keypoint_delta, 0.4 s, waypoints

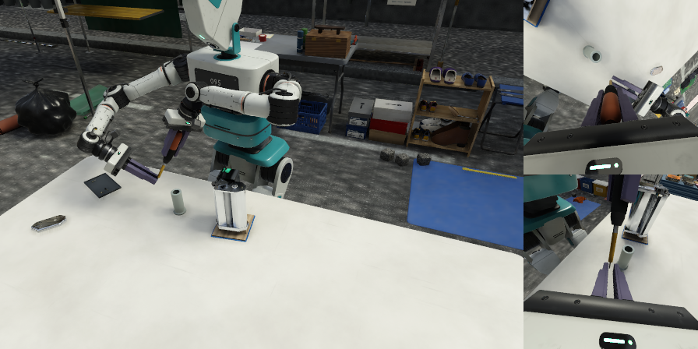R -417 774 1078, 80 60 -5, -7 0 -100, 12. L -338 657 1077, -49 87 3, -74 -40 -54, 29. Base. Camera 887, -1 58 82, 100 2 0

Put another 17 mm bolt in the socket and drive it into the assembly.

R483488503503500532498500464 L508482497511506504497497493 B500500500
